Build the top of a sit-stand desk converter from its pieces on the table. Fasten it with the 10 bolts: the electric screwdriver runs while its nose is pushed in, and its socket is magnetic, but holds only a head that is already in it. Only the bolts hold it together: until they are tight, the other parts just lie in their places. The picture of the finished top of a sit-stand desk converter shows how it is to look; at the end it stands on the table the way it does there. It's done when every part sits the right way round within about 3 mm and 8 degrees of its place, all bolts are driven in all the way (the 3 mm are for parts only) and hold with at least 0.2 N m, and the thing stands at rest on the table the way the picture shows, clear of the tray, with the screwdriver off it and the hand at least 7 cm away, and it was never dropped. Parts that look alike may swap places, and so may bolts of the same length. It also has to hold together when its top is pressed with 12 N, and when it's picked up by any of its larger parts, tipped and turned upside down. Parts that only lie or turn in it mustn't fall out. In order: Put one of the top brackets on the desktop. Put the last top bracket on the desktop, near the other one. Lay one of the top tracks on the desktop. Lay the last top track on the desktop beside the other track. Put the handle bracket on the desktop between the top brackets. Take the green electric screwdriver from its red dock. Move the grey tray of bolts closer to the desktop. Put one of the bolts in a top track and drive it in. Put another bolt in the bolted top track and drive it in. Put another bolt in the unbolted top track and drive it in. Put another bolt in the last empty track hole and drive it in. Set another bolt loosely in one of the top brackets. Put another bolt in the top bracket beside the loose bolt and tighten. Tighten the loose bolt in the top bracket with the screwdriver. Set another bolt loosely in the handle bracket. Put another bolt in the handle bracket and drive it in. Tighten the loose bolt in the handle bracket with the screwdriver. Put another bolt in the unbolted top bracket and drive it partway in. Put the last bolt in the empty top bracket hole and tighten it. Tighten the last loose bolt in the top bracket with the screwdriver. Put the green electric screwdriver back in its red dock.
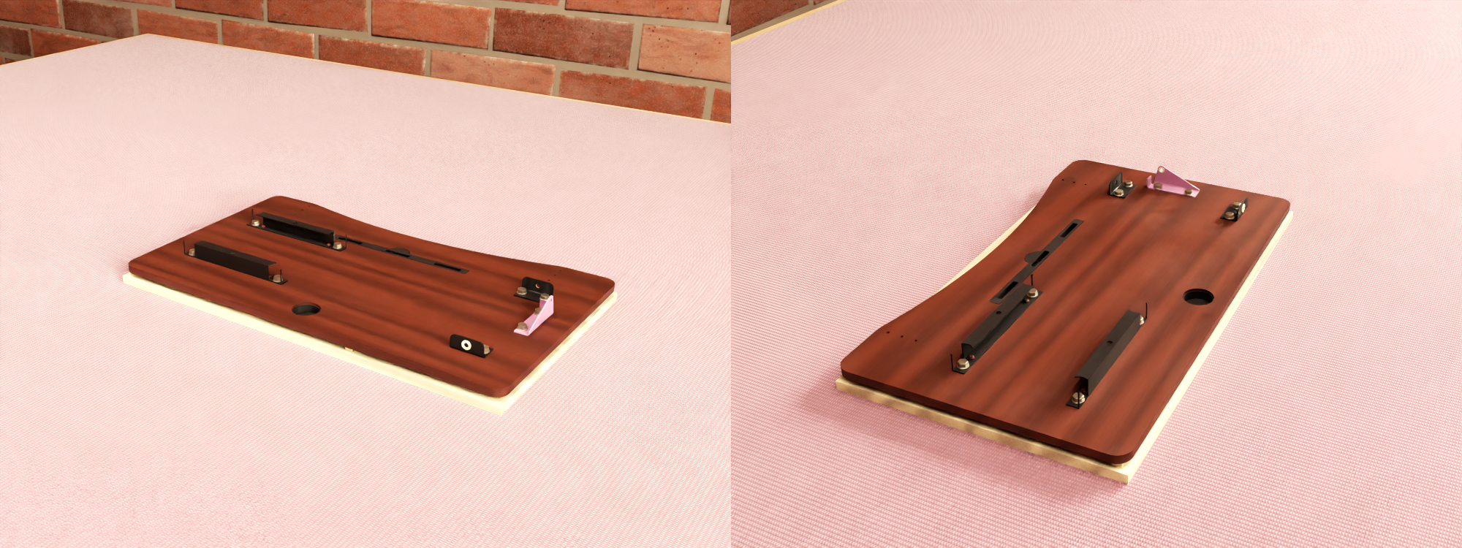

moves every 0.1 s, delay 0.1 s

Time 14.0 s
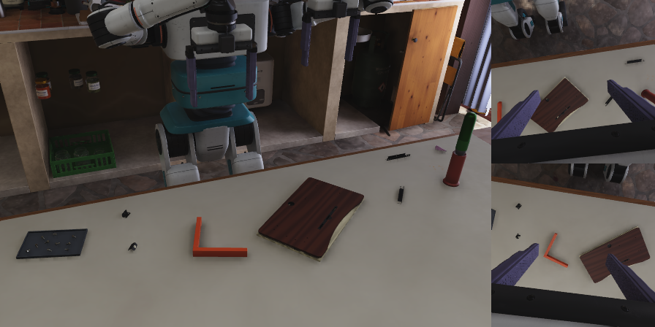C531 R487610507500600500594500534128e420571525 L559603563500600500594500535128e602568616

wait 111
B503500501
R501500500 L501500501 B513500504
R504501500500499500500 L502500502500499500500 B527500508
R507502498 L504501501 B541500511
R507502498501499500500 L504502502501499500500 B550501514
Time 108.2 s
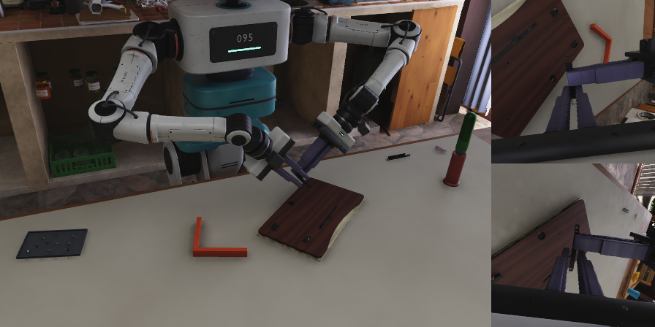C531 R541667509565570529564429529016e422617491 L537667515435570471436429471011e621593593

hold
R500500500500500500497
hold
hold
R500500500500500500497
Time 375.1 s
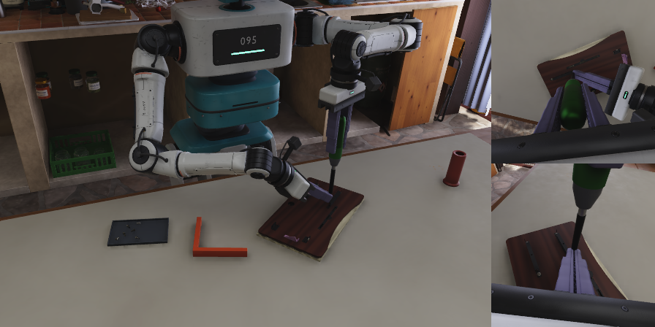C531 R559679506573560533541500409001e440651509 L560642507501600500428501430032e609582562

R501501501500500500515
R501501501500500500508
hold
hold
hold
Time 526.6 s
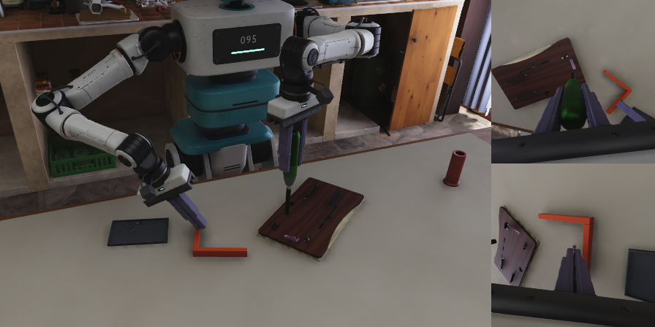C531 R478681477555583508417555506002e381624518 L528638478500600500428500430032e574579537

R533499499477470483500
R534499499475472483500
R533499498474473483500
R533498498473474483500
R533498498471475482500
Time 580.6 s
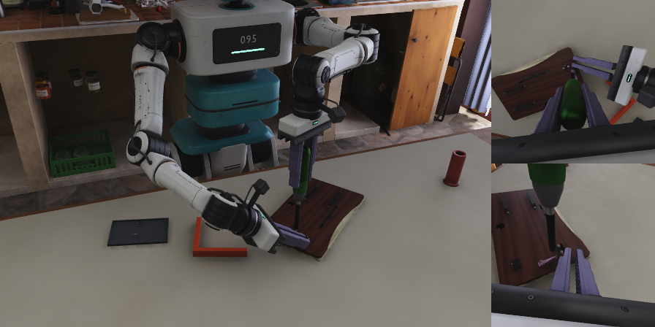C531 R540682464574558534541500409009e441640499 L533645473500600500428500430032e574583536

R513504502 L501507500
R508505500 L500505500
R504505500 L500503501
R501505500 L500501500
R500504500 L500500500
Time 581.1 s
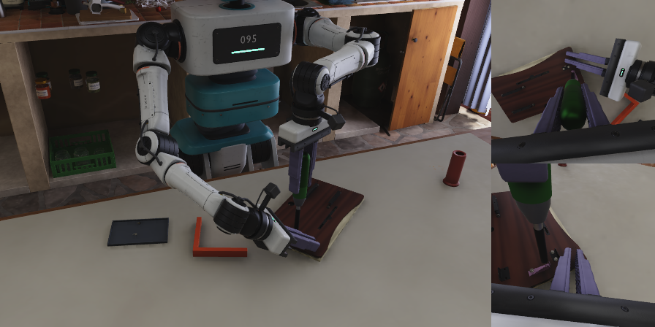C531 R545685464574558534541500409009e447640499 L534649473500600500428500430032e574585536

hold
R500502501
hold
hold
hold
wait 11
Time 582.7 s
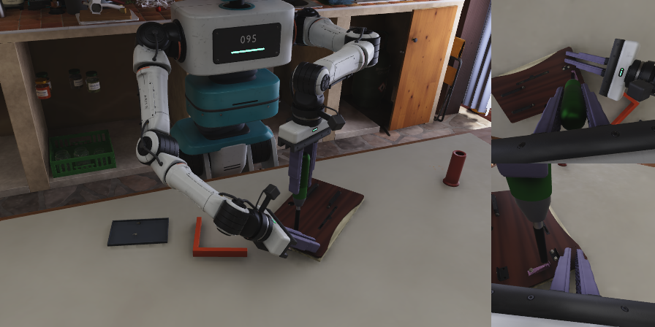C531 R545685465575557534541500409009e447640500 L534649473500600500428500430032e574585536

hold
hold
hold
hold
hold
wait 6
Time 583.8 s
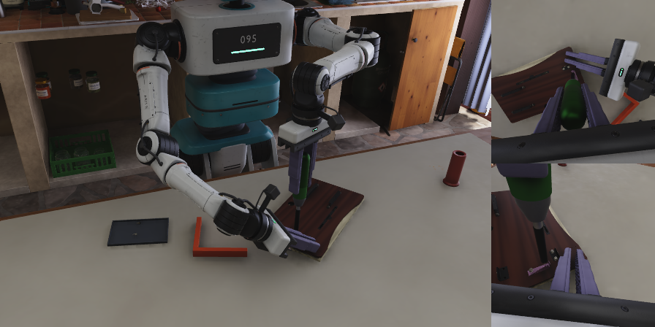C531 R545685465575557534541500409009e447640500 L534649473500600500428500430032e574585536

hold
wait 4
L500500500
L500501500
L500502500
L501502500
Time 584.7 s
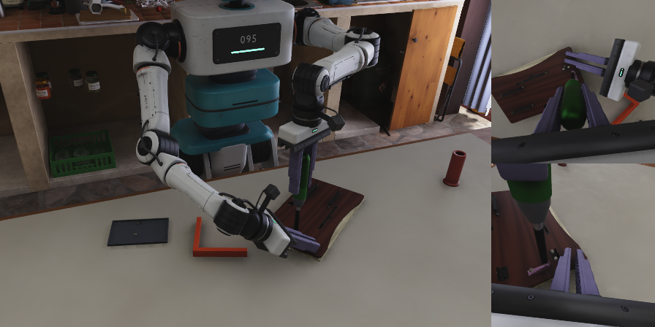C531 R545685465575557534541500409009e447640500 L534650473500600500428500430032e574585536

L501502501
hold
L500501500
L500501500
L500502500
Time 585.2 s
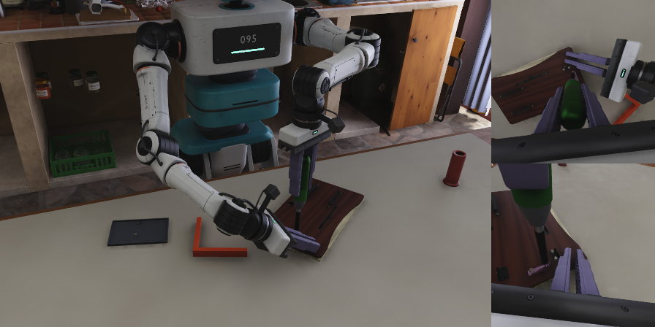C531 R545685465575557534541500409009e447640500 L534651473500600500429500430032e575586536

hold
L500501500
hold
L500501500
L500501499
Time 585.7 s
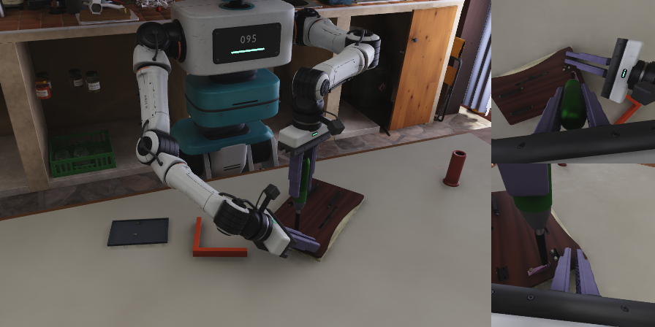C531 R545685465575557534541500409009e447640500 L534652473500600500428500430032e575586536

L500502499
hold
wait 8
L500501500
hold
L500500500
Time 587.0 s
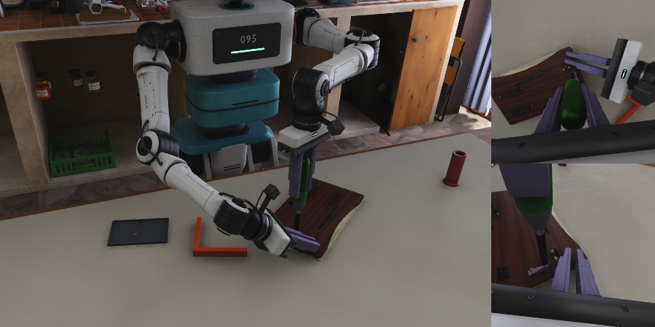C531 R545685465575557534541500409009e447640500 L534652473500600500428500430032e575586536

L500499500
L500498500
hold
hold
L501499499
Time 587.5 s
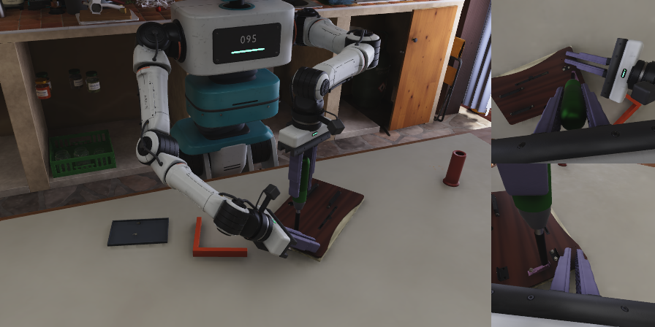C531 R545685465575557534541500409009e447640500 L534652473500600500428500430032e575586536

L501500499
L500501500
L499501500
hold
hold
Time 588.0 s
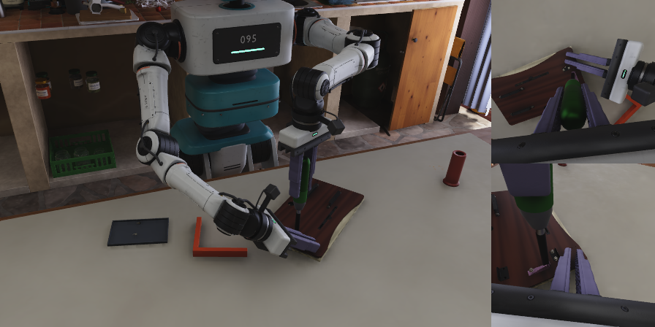C531 R545685465575558534541500409009e447640500 L534652473500600500429500430032e575586536

L500502500
hold
hold
L500502500500500500500
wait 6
L500501499
L500500500
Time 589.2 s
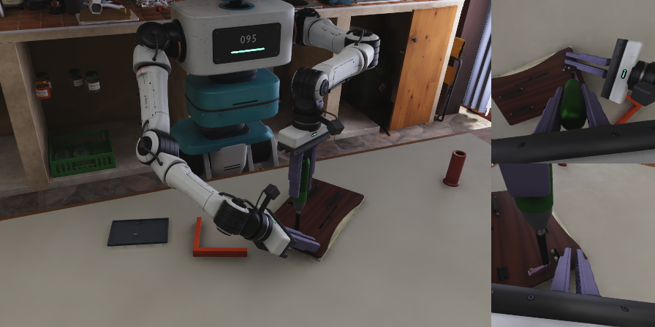C531 R545685465575557534541500409009e447640500 L534652473500600500428500430032e575586536

L500499500
L500498500
hold
hold
hold
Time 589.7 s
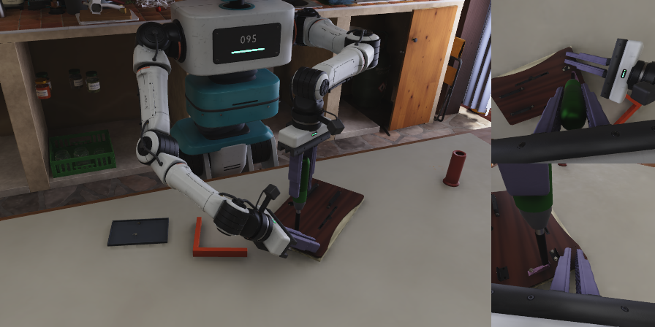C531 R545685465575557534541500409009e447640500 L534652473500600500428500430032e575586536

L500500500
hold
L500501500
hold
L500501499
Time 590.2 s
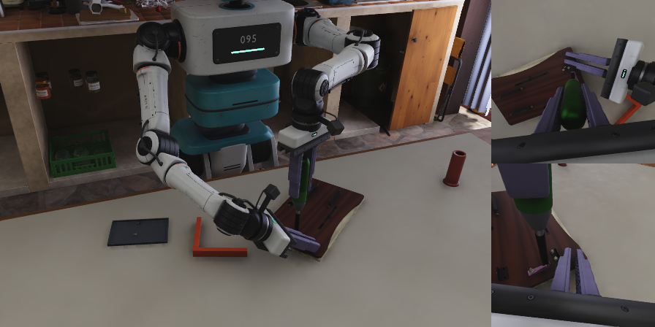C531 R545685465575557534541500409009e447640500 L534652473500600500428500430032e575586536

hold
L500500500
hold
hold
hold
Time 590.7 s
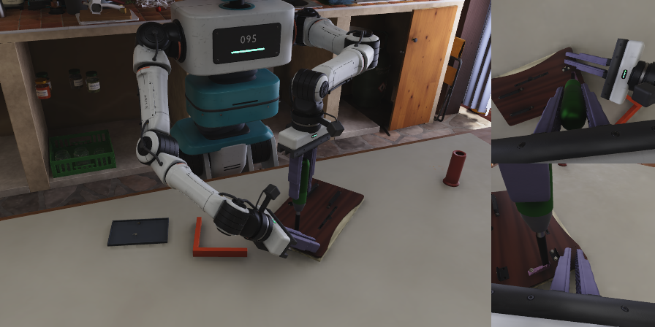C531 R545685465575557534541500409009e447640500 L534653473500600500428500430032e575587536

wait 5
L500500500
L500501500
L500502500
L500503500
L500505500
L500506500
L500506500
L500506500
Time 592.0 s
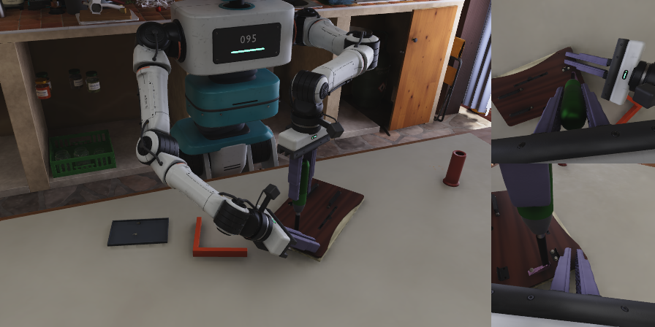C531 R545685465575558534541500409009e447640500 L534654473500600500429500430032e575587536

L500506500
hold
hold
hold
L500505500
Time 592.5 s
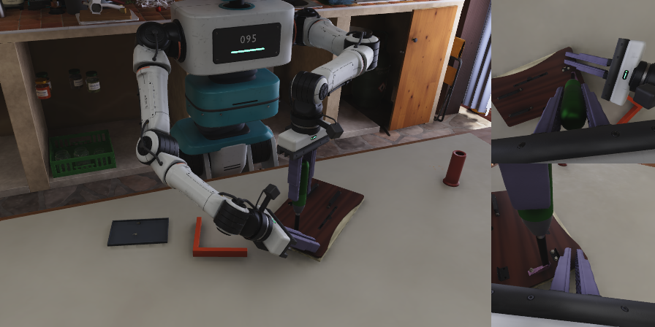C531 R545685465575558534541500409009e447640500 L534654473500600500429500430032e574587536

hold
L500506500
hold
hold
hold
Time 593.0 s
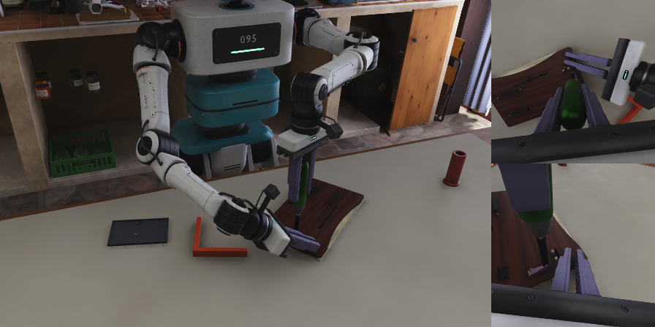C531 R545685465575558534541500409009e447640500 L534654473500600500429500430032e574587536

hold
hold
hold
hold
hold
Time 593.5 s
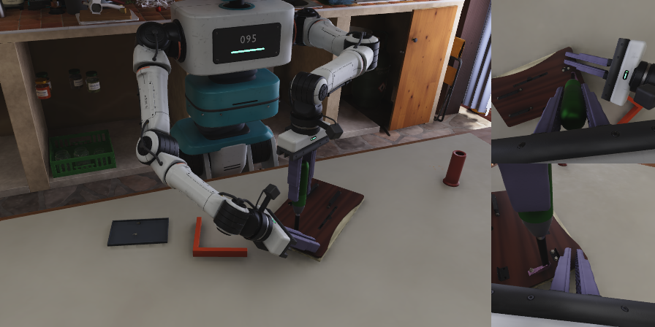C531 R545685465575558534541500409009e447640500 L534654473500600500429500430032e574587536

hold
hold
hold
hold
hold
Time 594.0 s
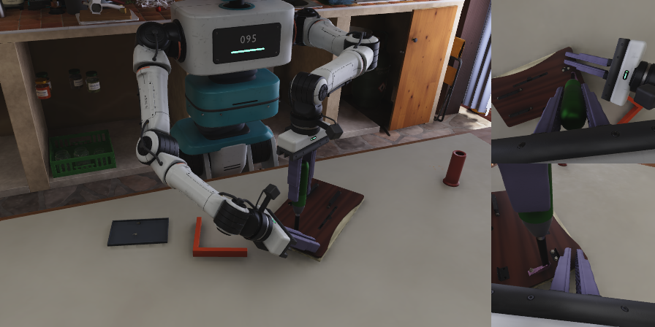C531 R545685465575558534541500409009e447640500 L534654473500600500429500430032e574587536

hold
hold
L500504500
hold
hold
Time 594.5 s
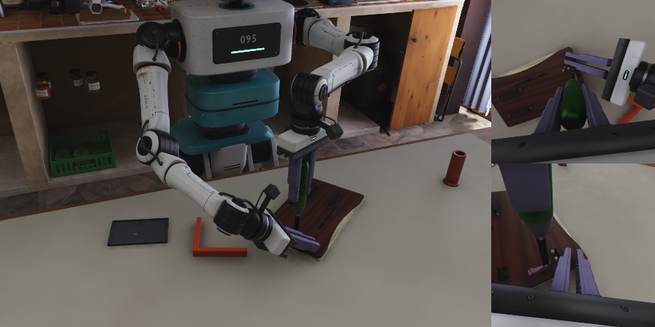C531 R545685465575558534541500409009e447640500 L534654473500600500429500430032e574588536

hold
hold
L500503500
L500502500
L500501500
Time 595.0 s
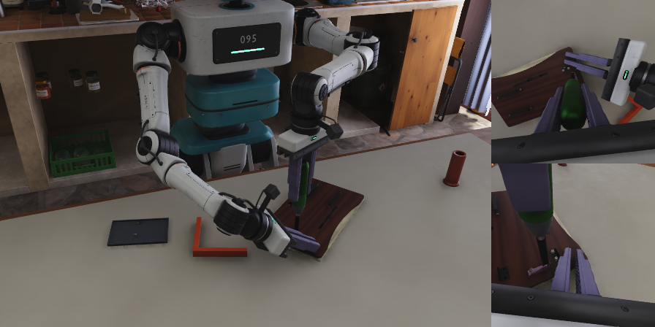C531 R545685465575558534541500409009e447640500 L534654473500600500429500430032e574587536

L500500500
L500500500
L500500500
L500499500
hold
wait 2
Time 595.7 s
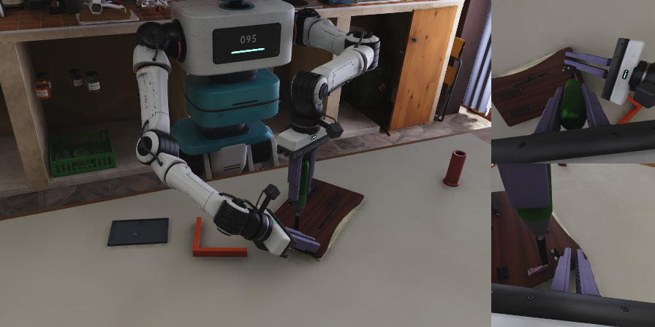C531 R545685465575557534541500409009e447640500 L534654473500600500429500430032e575587536

hold
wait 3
L500498500
L500496500
L500494500
L500491500
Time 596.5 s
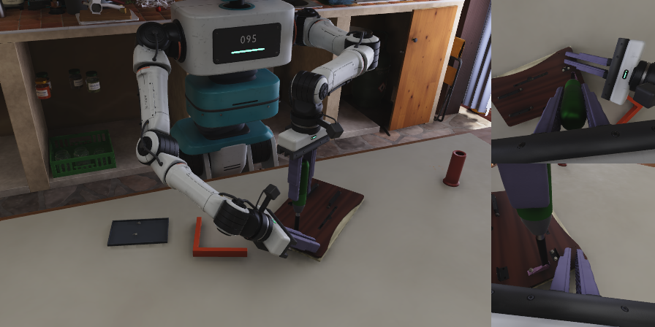C531 R545685464575557534541500409009e447640500 L534654473500600500428500430032e575587536

L499490501
L496493502
L494495504
L493496505
L492498505
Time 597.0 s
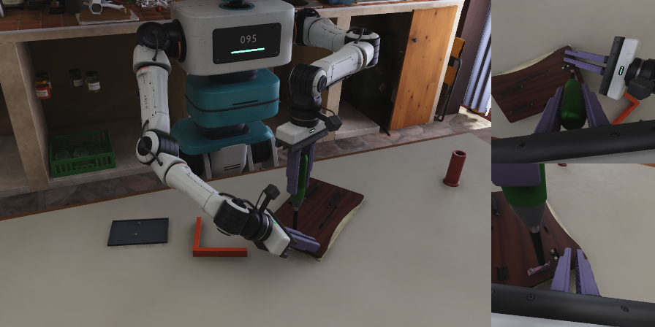C531 R545685465575557534541500409009e447640500 L532650474500600500428500430032e574585536

L492500505
L494501504
L497502502
L499503501
L499503501
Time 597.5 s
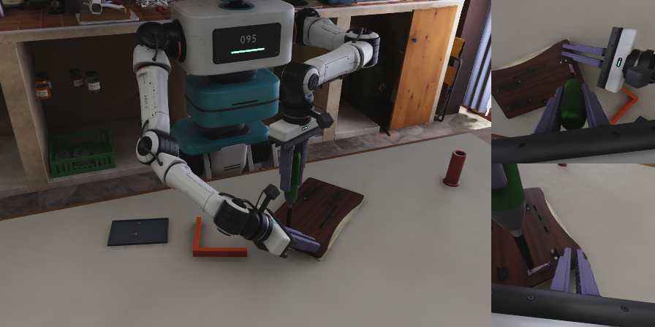C531 R545685465575557534541500409009e447640500 L529650476500600500428500430032e574585536

L500502500
L500502500
L500502500
L500501500
L500501499
